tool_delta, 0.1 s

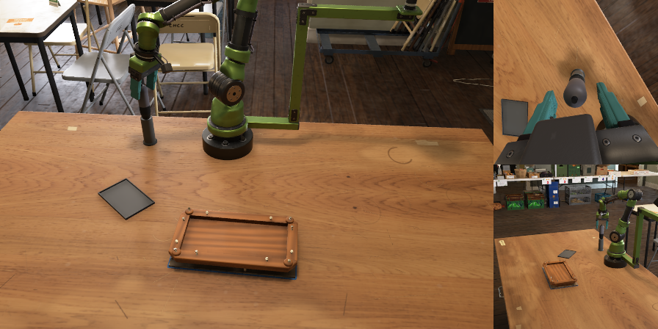R -317 630 1184, -23 97 12, 47 0 88, 64. Camera 830, 1 61 79, 100 -1 0

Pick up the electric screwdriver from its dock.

R500500506500500500500
